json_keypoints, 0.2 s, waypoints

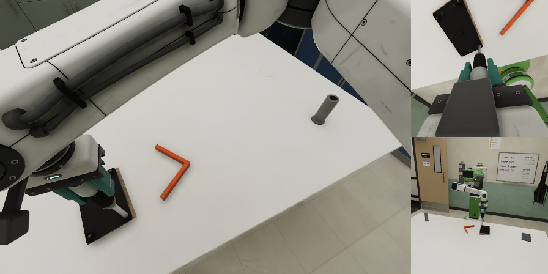R 708 291 187, 0 0 -100, -13 -99 0, 37. Base. Head -25 52. Camera 510 163 505, 56 -26 -79, -42 -91 0
{"arm": {"points": [707.9, 291.3, 306.6, 712.1, 319.1, 186.5, 704.8, 262.6, 186.7]}, "base": [0.0, 0.0, 0.000], "head": [-0.436, 0.907]}

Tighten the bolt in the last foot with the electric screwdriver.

{"arm": {"points": [707.7, 291.0, 303.3, 709.5, 300.6, 183.2, 706.9, 280.7, 183.3]}, "base": [0.0, 0.1, 0.000], "head": [-0.435, 0.908]}
